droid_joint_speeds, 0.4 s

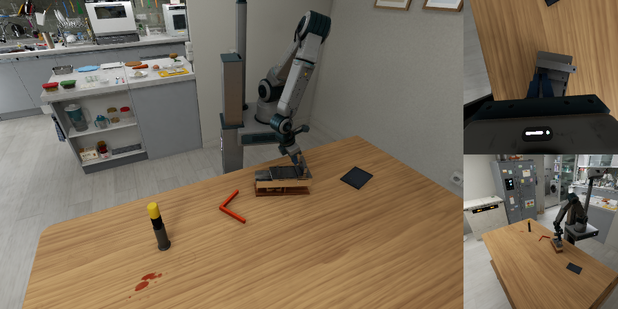R joints 68 33 -34 138 -115 -46 11, 100 -320 146, 40 6 -92, 17 -98 1, 6. Torso joints 572. Base. Camera -274 -1138 811, 9 80 -59, 99 -12 -2

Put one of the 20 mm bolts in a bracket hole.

[0.01, 0.02, 0.01, 0.00, 0.03, 0.01, -0.03, 1.00, 0.000, 0.000, 0.000, 0.000]
